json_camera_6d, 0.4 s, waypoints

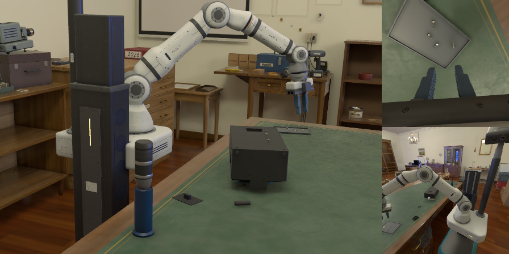R 449 -69 1890, 14 97 20, 81 -23 54, 30. Base. Camera 461, 3 -97 -24
{"arm": {"position": [0.449, -0.069, 1.890], "rotation": [-0.568, -0.088, 0.818, 0.811, -0.228, 0.539], "gripper": 0.030}, "base": [0.000, 0.000, 0.000]}

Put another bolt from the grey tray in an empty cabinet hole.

{"arm": {"position": [0.460, -0.026, 1.930], "rotation": [-0.576, -0.108, 0.810, 0.806, -0.242, 0.541], "gripper": 0.026}, "base": [0.000, 0.000, 0.000]}
